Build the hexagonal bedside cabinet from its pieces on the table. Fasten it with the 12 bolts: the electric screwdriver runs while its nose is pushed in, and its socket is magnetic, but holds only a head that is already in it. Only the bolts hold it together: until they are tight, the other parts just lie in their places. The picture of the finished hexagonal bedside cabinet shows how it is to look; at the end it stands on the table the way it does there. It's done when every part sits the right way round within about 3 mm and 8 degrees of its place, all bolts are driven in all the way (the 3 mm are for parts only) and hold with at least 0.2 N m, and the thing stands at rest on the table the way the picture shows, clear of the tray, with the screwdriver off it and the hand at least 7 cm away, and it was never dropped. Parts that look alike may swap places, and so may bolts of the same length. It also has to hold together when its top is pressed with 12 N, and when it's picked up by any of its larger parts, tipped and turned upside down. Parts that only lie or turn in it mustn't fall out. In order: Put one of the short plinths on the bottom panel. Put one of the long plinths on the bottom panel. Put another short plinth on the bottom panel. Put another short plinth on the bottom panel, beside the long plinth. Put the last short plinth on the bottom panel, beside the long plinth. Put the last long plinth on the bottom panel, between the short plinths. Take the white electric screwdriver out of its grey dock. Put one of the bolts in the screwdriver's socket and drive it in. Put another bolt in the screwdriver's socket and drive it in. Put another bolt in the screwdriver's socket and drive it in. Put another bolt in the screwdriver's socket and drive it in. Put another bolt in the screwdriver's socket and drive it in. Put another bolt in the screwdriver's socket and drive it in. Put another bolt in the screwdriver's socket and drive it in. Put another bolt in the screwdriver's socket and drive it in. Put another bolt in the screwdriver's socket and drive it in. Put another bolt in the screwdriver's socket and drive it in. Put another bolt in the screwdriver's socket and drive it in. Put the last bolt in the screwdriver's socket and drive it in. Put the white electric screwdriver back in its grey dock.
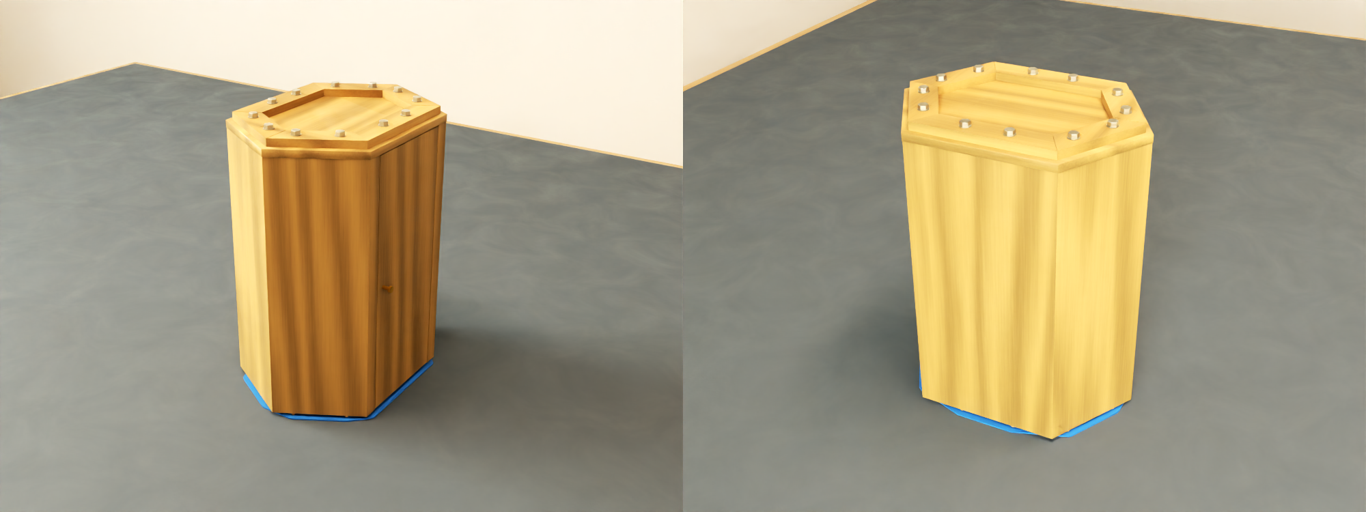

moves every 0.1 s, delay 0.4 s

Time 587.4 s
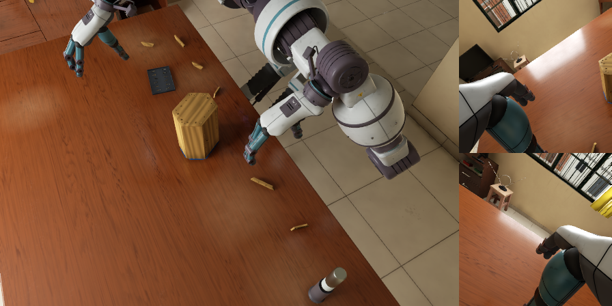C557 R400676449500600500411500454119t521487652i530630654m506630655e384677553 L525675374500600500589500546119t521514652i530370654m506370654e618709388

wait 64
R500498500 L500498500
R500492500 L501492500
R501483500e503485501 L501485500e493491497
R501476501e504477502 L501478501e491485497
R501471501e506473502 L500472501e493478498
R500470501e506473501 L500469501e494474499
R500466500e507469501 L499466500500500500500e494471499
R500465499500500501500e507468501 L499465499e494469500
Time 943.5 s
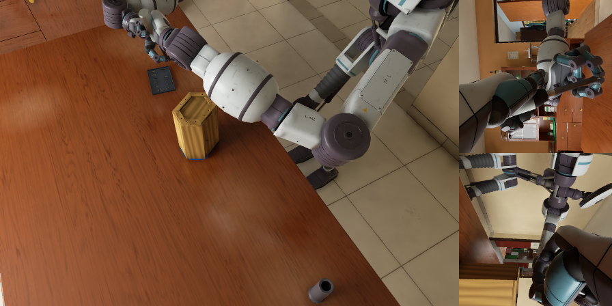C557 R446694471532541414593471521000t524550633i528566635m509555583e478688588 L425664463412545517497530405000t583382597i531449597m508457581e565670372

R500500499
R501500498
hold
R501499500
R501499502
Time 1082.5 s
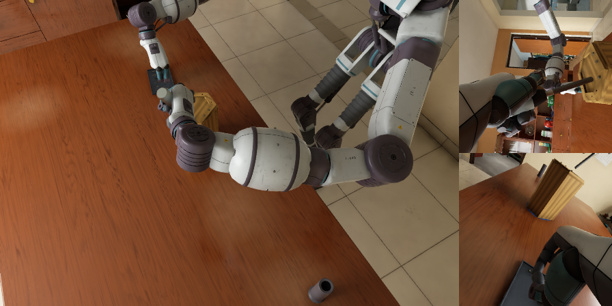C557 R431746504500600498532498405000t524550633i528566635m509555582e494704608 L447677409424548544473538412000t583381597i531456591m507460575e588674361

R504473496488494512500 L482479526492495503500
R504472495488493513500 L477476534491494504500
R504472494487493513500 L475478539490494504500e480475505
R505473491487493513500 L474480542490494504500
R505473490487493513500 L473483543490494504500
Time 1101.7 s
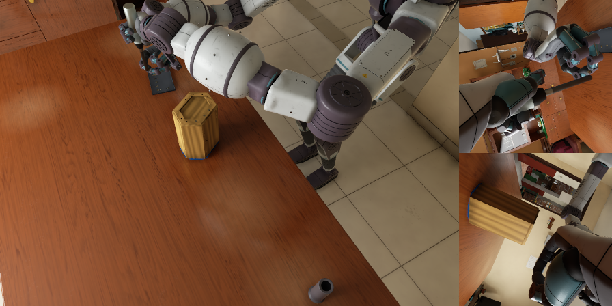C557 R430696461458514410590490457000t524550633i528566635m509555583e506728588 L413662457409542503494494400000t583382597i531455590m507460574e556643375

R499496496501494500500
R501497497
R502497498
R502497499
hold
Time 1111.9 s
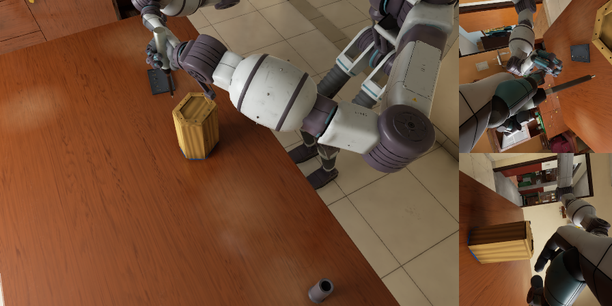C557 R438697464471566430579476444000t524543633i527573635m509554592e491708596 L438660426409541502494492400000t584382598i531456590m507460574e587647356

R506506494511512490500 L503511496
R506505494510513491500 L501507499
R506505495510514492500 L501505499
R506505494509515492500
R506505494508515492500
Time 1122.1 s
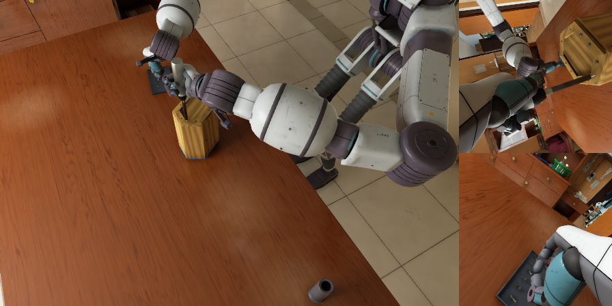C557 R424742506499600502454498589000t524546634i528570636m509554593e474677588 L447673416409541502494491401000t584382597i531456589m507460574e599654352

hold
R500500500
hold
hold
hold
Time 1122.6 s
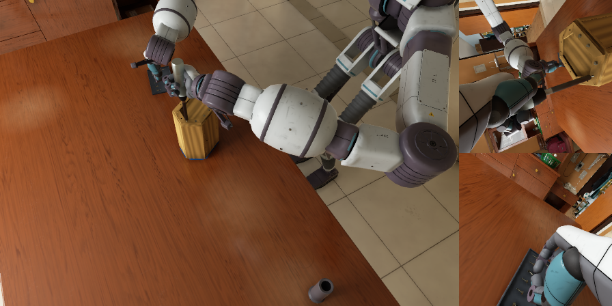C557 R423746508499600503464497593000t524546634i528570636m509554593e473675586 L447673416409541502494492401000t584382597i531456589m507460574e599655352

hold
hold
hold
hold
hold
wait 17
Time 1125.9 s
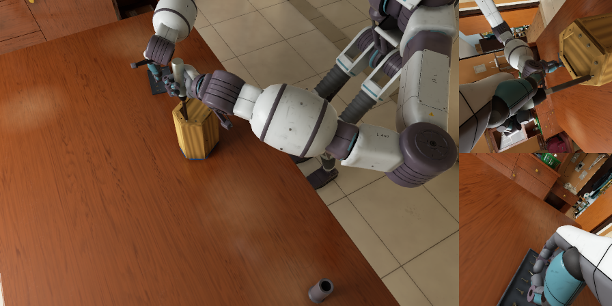C557 R423746508500600503464497593000t524546634i528570636m509554593e473675586 L448673416409541502494491401000t584382598i531456589m507460574e599655352

hold
hold
hold
hold
hold
L500501500
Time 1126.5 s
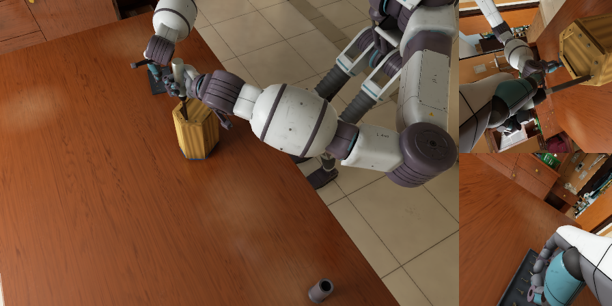C557 R423746508500600503464497593000t524546634i528570636m509554593e473675586 L448673416409541502494491401000t584382598i531456589m507460574e599655352

L500504500
L500507500
L500508501
L500508501i500500494
hold
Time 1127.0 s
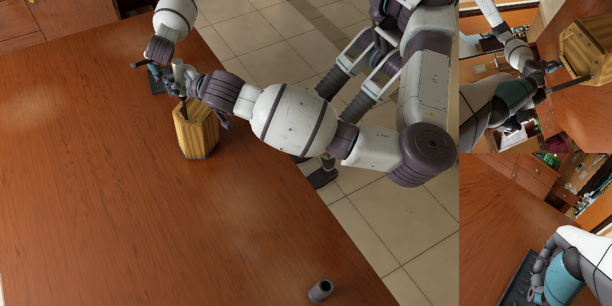C557 R423746508500600503464497593000t524546634i528570636m509554593e473675586 L448673416409541502494491401000t584382598i531456589m507460574e599655352

hold
hold
hold
hold
hold
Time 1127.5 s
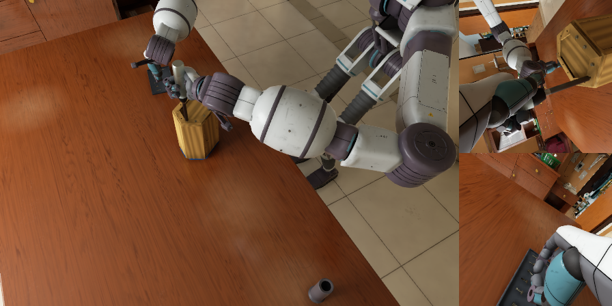C557 R423746508499600503464497593000t524546634i528570636m509554593e473675586 L448675416409542502494491401000t584382598i531456589m507460574e599655352

hold
hold
Le501516502
hold
R499503499 L500506500
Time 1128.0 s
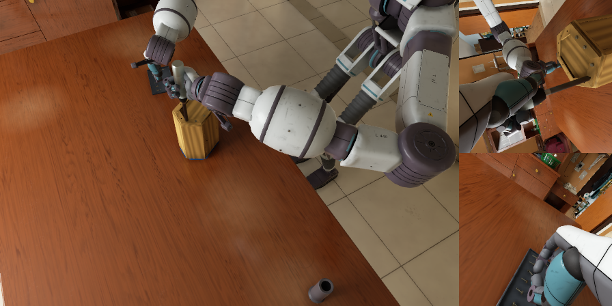C557 R423746508499600503464497593000t524546634i528570636m509554593e473675586 L448675416409542502494491401000t584382598i531456589m507460574e598655352

R497506499e498495498
R495512499499500500500e497492496
R492515498
R494516498 L500505500
R497514499 L500506500
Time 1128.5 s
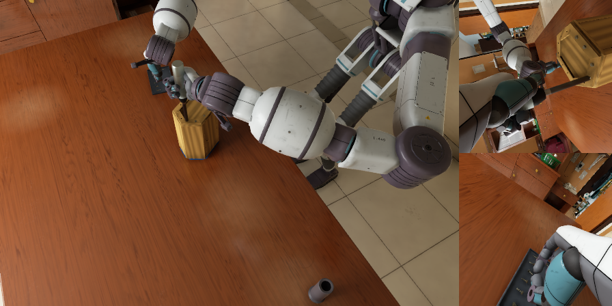C557 R423746508499600503464497593000t524546634i528570636m509554593e473675586 L448675416409542502493491401000t584382598i531456588m507460574e598658353

R499510500e500501498
R500506499 L500505501
R500503499
R499502500
L500505500
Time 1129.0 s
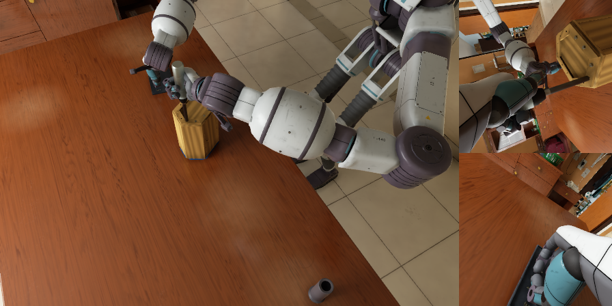C557 R420753507500600502464498593000t524546634i528570636m509554593e472675583 L448675415409542502494491401000t584382598i531456588m507460573e598659353

hold
Ri499501500 L500505500
hold
hold
L500506501
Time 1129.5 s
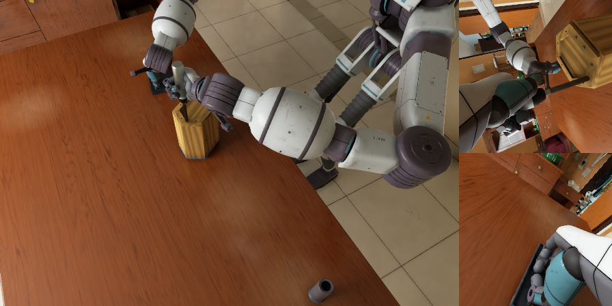C557 R420755507499600502464498593000t524546634i528570636m509554593e472675583 L448675416409542502494491401000t584382598i531456588m507460573e598658353

R500501500
R500502500
R500503500
hold
Rt499503500i500497500
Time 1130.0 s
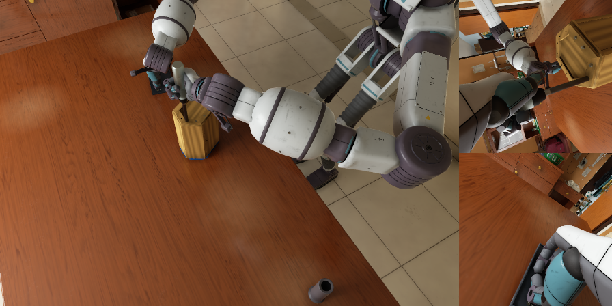C557 R420755507499600502464498593000t524546634i527571636m509554593e472675583 L448676416409542502494491401000t584382598i531456588m507460573e598659353

Rt500505500i501495500
L499506500
R499503499t500500499i500500501
Rt500502498i500498499m500500498
Rt501505497i501496498m500499496
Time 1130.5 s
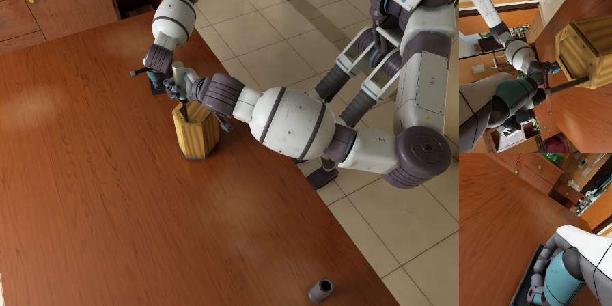C557 R420755507499600502464498593000t524547633i527570635m509554593e472675583 L448676416409542502494491401000t584382598i531456588m507460573e598659353

R500502500t501505498
R500502500m500500496 Li500499494
R500503500i500497499m500500496 L500506500
Rm500500496
Rm500500496
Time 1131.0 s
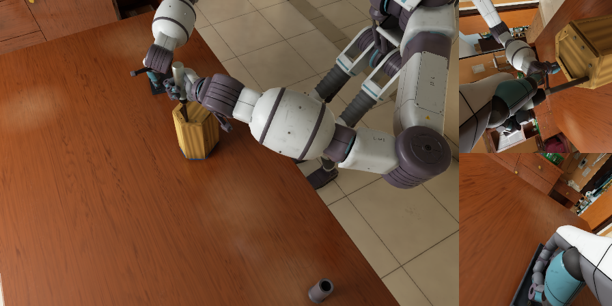C557 R420755507499600502464498593000t524550632i528567634m509554591e472675583 L448676416409542502494491401000t583382598i531457587m507461572e598659353

Rt501502499i500498499m500500496
Rm500501498
hold
hold
hold
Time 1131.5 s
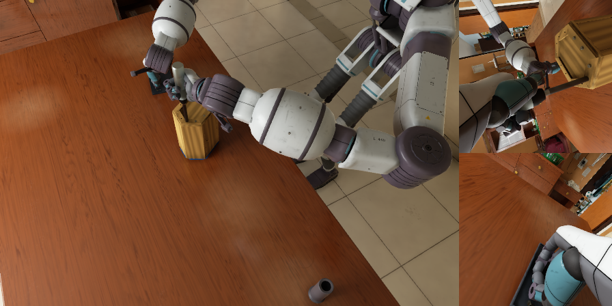C557 R420755507499600502464498593000t524550632i528566634m509553585e472675583 L448676415409542502494491401000t584382598i531457588m507460573e598659353

hold
Re521557501
Ri500499500
R500504503
hold
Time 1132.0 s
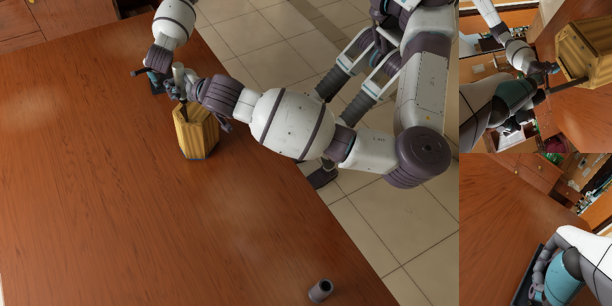C557 R420755507499600502464498593000t524550632i528566634m509554582e472675583 L448676415409542502494492401000t584382598i531457588m507460573e598659353

Rm500500501
Rt500503499
hold
hold
hold
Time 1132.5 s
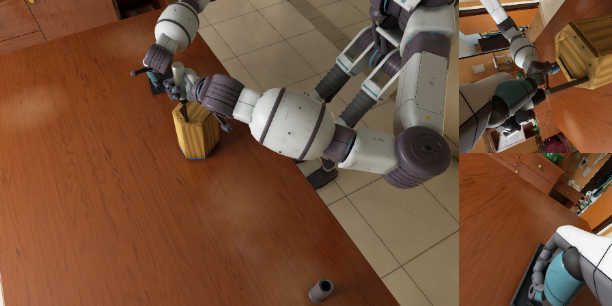C557 R420755507500600502464498593000t525550632i528566634m509554583e477689583 L448676416409542502494491401000t584382598i531457588m507460573e598659353

hold
Ri500498499
hold
hold
hold
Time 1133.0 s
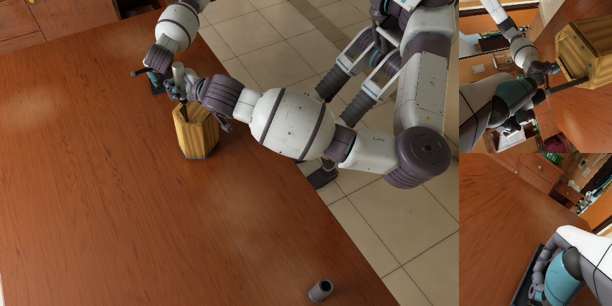C557 R420755507499600502464498593000t524550632i528566634m509554583e477690583 L448676416409542502494491401000t584382598i531457588m507460573e598659353

hold
hold
hold
hold
hold
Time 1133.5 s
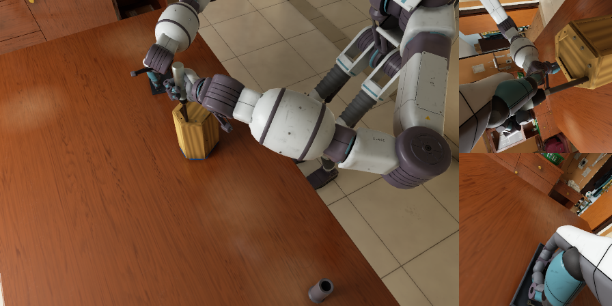C557 R420755507499600502464498593000t524550632i528566634m509554583e477690583 L448676416409542502494491401000t584382598i531457588m507460573e598659353

R500501500 L497506499502500499500
R500499500 L494507498503500495500
R500496500t500502499e497492501 L489509495505500491500
R501492501e495487502 L485510493507500487500
R502488501e494484504 L482512492509500484500
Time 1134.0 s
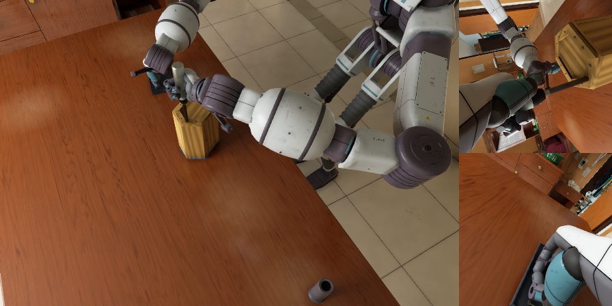C557 R420755507499600502464498593000t524550632i528566634m509554583e477690583 L448676416409542502494491401000t584382598i531457588m507460573e598659353

R503486501e494483504 L481514492509500483500
R503485501e494481504 L483514492508500483500
R504486501e494482504 L485513493507499485500
R504490501 L489509495505499490500
R503493501e497491502 L494502498503499495500
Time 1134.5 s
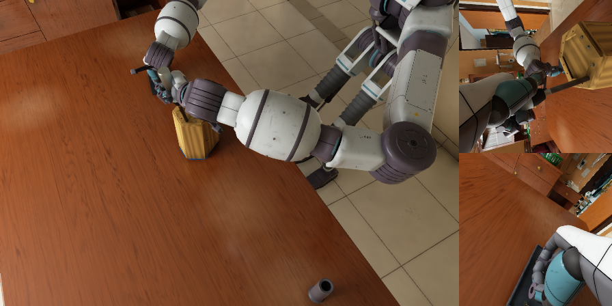C557 R421752508499600502464498593000t524550632i528566634m509554583e476685585 L442679413419558507493502400000t584382598i531457588m507460573e589658356

R502496500 L497495499
R501498500 L499492500500500500500
L499492499
L499493499
L499496499
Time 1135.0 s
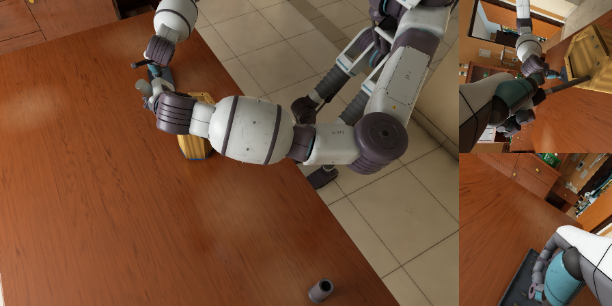C557 R423746508499600502464498593000t524550632i528566634m509554583e474678587 L436685410434573515495515401000t584382598i531457587m507460573e578657361

hold
hold
hold
hold
hold
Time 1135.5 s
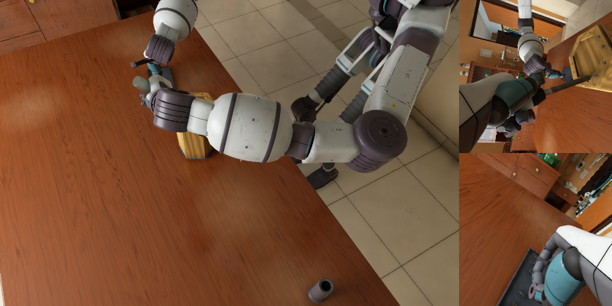C557 R423746508499600502464498593000t524550632i528566634m509554583e473677587 L436681410433573515495515401000t584382598i531457588m507460573e577656362

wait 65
R500499500499499500500 L500497501
R500497501499497500500e499491505 L499494502499500500500
R500494501497493500500e498483511 L498488507499500502500
R500491501496490500500 L498483514498500503500
R502490502495486500500e503486523 L498479524497500505500
R502488501494483501500 L496475535496500507500
R502486501493482502500 L496474542495500508500
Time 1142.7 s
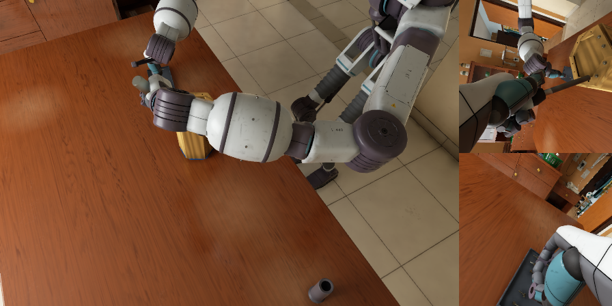C557 R423745508500600501462499592000t524550632i528566634m509554583e473676587 L435681410433573515495515401000t584382598i531457588m507460573e576655362

R503486501494482502500 L497477547495500508500
R503486500495481502500 L497479550495500509500
R503487499495481503500e508488526 L496482552495500510500
R504488499495481503500e510493526 L495484553495500509500
R504487499496481504500 L495485553495501509500
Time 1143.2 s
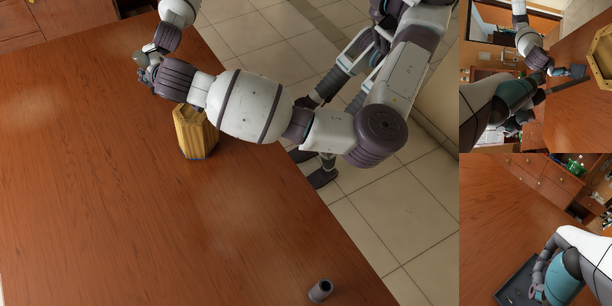C557 R423740508499600492440506580000t524550632i528566634m509554583e475669598 L433670423426566510494508401000t584382598i531457587m507460573e575650362

R504487499497481504500 L496487552496501509500e483480511
R503487498497482505500 L498491549496500508500
R504488497498482505500 L499495542496500507500
R505487496498482506500 L499498534497501506500
R505488497499481506500 L499504525498501504500
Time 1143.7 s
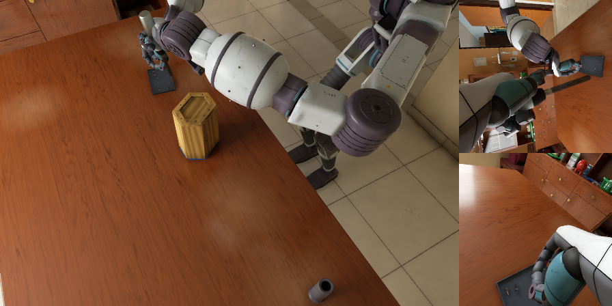C557 R425733507498599484415506552000t524550632i528566634m509554583e480664613 L430660452415552504493497400000t584382598i531457587m507460573e566640367

R505489498499482507500 L499507516499500502500
R505489497499482507500e511491518 L500507510499500501500
R506490497500482507500 L501506504
R505489497500482508500 L501503501
R506491497500483509500
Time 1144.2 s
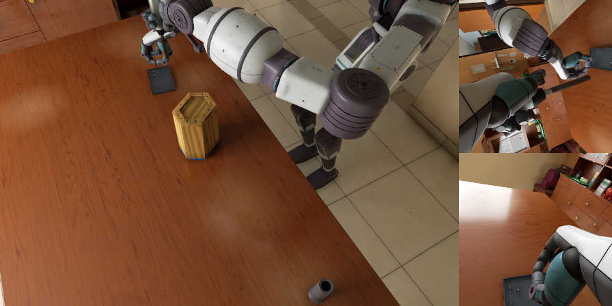C557 R427727505495598481403500524000t524550632i528566634m509554583e484662621 L428659469410543502493491401000t584382598i531457587m507460573e561634371

R506490497501483509500
R506491497501483509500
R506491497501483509500
R506491496501483509500
R506491496501484510500e508493512
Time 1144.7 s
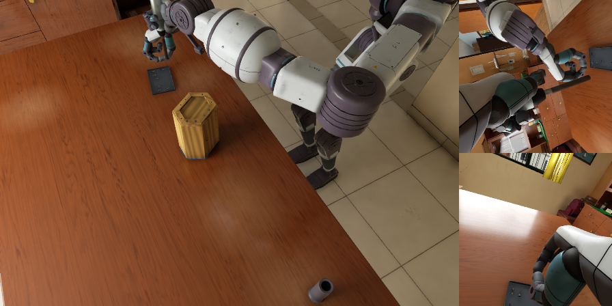C557 R430722504487597479401486493000t524550632i528566634m509554583e489659630 L428662472409542502494490401000t584382598i531457587m507460573e560635372

R507491496502484510500
R507491496502484511500
R507490496502484511500
R507492496502484511500
R506492495502485511500
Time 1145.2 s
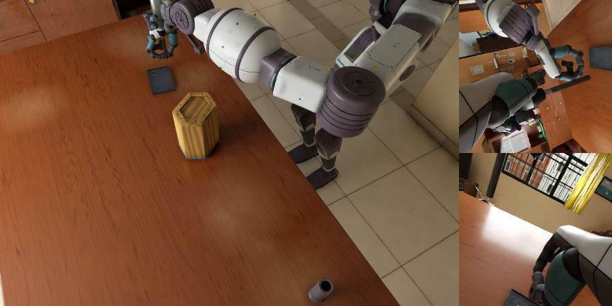C557 R432717501478595477412470463000t524550632i528566634m509554583e493656636 L428661472409542502494490401000t584382598i531457587m507460573e560635372

R506493495502485512500
R507493495502485512500
R507493496502485512500
R506492496502485513500
R507493495502485513500
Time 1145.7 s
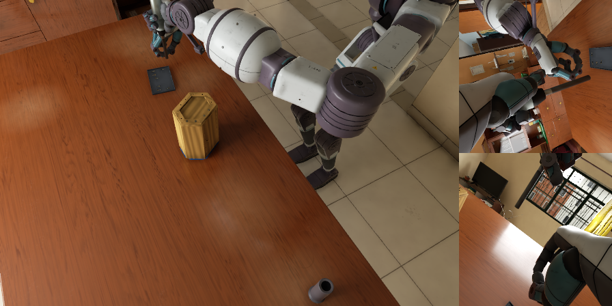C557 R435712499466590474433457440000t524550632i528566634m509554583e497655641 L428661472409542502493490401000t584382598i531457587m507460573e560635372

R507493495502486513500
R507493495501486513500
R506493495501486513500
R506494495502486513500
R505494495502487514500
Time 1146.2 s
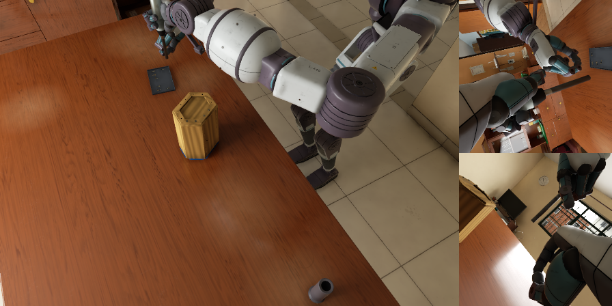C557 R438708496454582467462448423000t524550632i528566634m509554583e500654644 L428661472409542502493490401000t584382598i531457587m507460573e560635372

R505494495501487514500
R506495494501487514500
R506495494501487514500i501497499
R506495493501487514500t501503499m500501498
R505495494500487514500i501496498m500501497
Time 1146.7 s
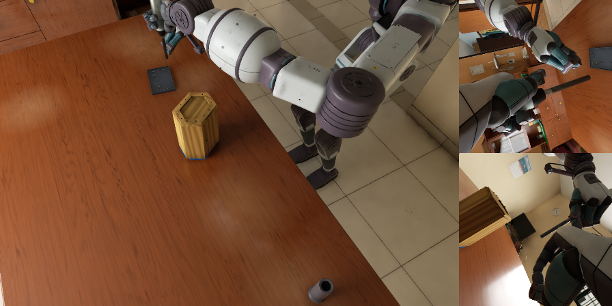C557 R441703493443570456498446416000t524550632i528566634m509554583e503655646 L428661472409542502494490401000t584382598i531457587m507460573e560635372

R505496494500488513500
R504497495500489513500m500500498
R504495494500489514500
R504495493500488514500m500501498
R503495492500488515500
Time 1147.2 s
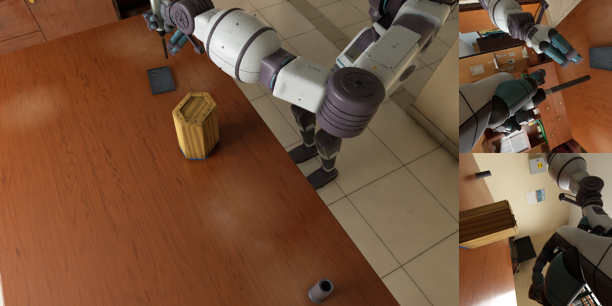C557 R444700489439557445528450418000t524550633i528566635m509555581e504660647 L428661472409542502494490401000t584382598i531457587m507460573e560635372

R502497492499488515500e502527492
R502498493499488515500
R502498492498487515500
R501498491498487515500
R500500490498488514500
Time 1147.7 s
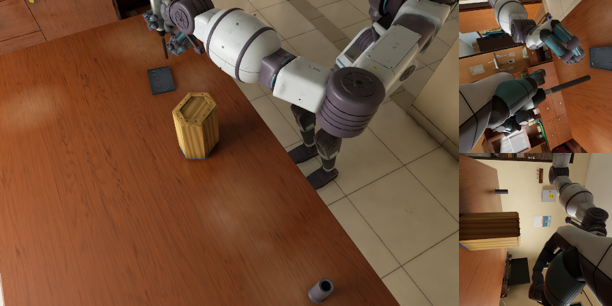C557 R446697485440540431558462428000t524550633i528566635m509556578e506674644 L428661472409542502494490401000t584382598i531457587m507460573e560635372

R497499490498489514500
R496500490498490512500t501504498
R495500491499492510500
R496501492499494507500
R498500494
